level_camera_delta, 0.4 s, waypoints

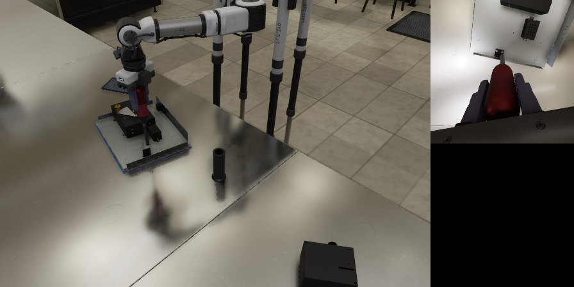R -231 627 943, 0 100 -2, 55 1 83, 35. Base. Camera 856, 0 64 77, 100 0 0

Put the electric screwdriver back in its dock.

R505493499500500500465
